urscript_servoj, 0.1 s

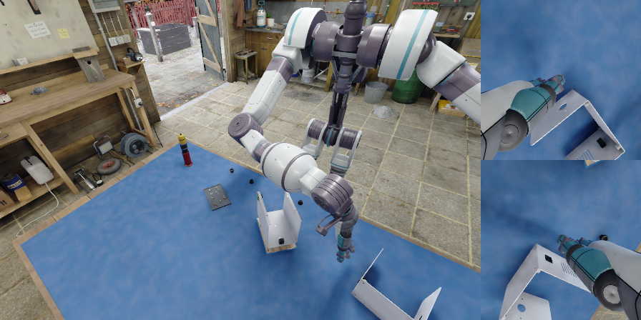R joints 64 6 -74 85 -105 68 -6, 568 344 185, 6 93 -36, -36 -32 -88, 35, tips 72 128 92, 38 177 120, 6 189 126. L joints 25 63 -16 79 96 -88 68, 556 517 181, -17 -91 -37, -25 -33 91, 35, tips 72 -128 92, 38 -177 119, 7 -189 126. Torso joints 560. Base. Camera 1039 244 843, -60 -49 -64, -60 80 -5
servoj([1.1152, 0.1129, -1.2952, 1.4865, -1.8252, 1.1807, -0.0960]) # right
rq_move(181) # right
set_thumb([0.072, 0.128, 0.092]) # right
set_index([0.038, 0.177, 0.120]) # right
set_middle([0.006, 0.189, 0.126]) # right
servoj([0.4328, 1.1005, -0.2755, 1.3830, 1.6817, -1.5372, 1.1932]) # left
rq_move(180) # left
set_thumb([0.072, -0.128, 0.092]) # left
set_index([0.038, -0.177, 0.119]) # left
set_middle([0.007, -0.189, 0.126]) # left
set_torso([0.560])
set_base([0.000, 0.000, 0.0000])

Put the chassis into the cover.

servoj([1.1074, 0.0772, -1.2573, 1.3652, -1.7117, 1.2052, -0.1910]) # right
rq_move(180) # right
set_middle([0.006, 0.190, 0.126]) # right
servoj([0.6003, 1.0426, -0.3879, 1.3134, 1.6067, -1.6841, 1.2948]) # left
set_index([0.037, -0.177, 0.119]) # left
set_base([0.000, 0.000, 0.0004])
